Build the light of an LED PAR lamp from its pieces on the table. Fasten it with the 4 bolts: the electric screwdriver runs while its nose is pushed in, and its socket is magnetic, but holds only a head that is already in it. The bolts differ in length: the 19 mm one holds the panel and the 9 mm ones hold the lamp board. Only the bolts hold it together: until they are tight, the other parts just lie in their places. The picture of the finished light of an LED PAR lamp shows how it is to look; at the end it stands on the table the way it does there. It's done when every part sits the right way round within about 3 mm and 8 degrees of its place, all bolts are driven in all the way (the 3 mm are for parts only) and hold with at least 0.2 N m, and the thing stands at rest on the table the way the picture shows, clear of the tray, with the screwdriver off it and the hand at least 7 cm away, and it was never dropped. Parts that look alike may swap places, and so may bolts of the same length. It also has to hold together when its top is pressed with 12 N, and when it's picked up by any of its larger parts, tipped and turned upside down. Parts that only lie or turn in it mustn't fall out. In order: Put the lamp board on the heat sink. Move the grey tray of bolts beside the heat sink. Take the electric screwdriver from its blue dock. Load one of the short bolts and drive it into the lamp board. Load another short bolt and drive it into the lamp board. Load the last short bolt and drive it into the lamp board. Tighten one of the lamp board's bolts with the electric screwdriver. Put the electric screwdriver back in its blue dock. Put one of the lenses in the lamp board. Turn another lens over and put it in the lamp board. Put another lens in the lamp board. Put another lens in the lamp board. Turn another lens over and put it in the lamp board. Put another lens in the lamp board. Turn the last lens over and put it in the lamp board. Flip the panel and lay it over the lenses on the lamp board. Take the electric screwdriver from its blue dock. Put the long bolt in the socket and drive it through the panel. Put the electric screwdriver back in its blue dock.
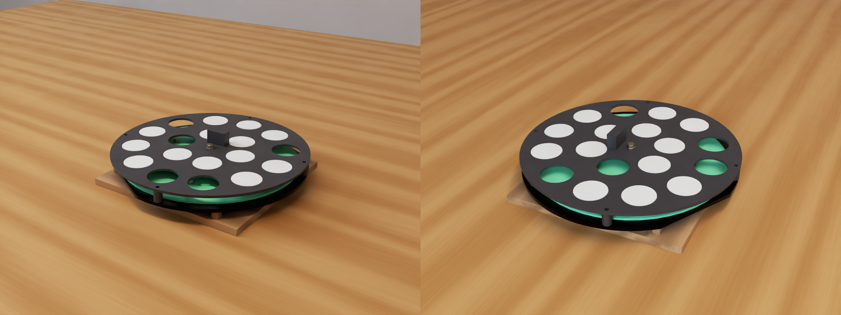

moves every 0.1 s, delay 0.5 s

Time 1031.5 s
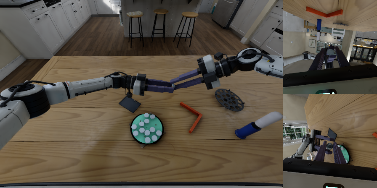C550 R536596340423562515557578474026e626539264 L535597331599509486511524596037e420564293 E500550

L500500500
L500500500500500500497
L500500500
L500500500500500500497
hold
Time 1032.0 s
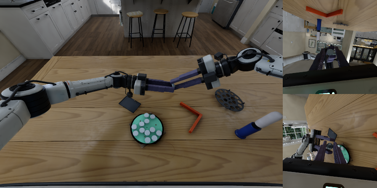C550 R536596340423562515557578474026e626539264 L535597331599509486511524596038e420564293 E500550

L500500500500500500497
hold
L500500500500500500497
hold
L500500500500500500497
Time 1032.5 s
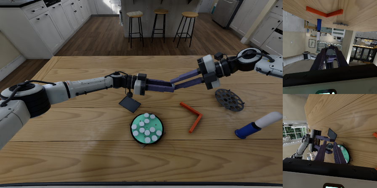C550 R536596340423562515557578474026e626539264 L535597331599509486511524597031e420564293 E500550

hold
hold
hold
L500500500500500500497
hold
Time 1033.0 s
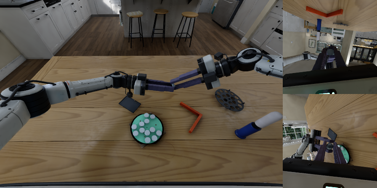C550 R536596340423562515557578474026e626539264 L535597331599509486511524597031e420564293 E500550

L500500500500500500497
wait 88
R500500500500500500516
hold
hold
hold
R501500500
R508495499
R518490497
